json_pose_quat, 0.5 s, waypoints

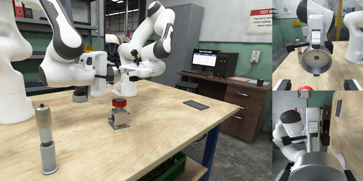R 384 -3 247, 0 100 -7, 3 -7 -100, 74. L 381 74 250, 0 -100 -2, -100 0 -4, 80. Camera 1004 -402 389, -71 64 -28, 66 75 5
{"right": {"position": [0.384, -0.003, 0.247], "rotation": [0.683, -0.730, -0.012, -0.011], "gripper": 0.074}, "left": {"position": [0.381, 0.074, 0.250], "rotation": [0.485, 0.496, -0.515, 0.504], "gripper": 0.080}}

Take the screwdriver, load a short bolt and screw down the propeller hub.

{"right": {"position": [0.401, 0.005, 0.223], "rotation": [0.460, -0.875, -0.139, -0.065], "gripper": 0.064}, "left": {"position": [0.399, 0.166, 0.229], "rotation": [0.299, 0.388, -0.694, 0.527]}}
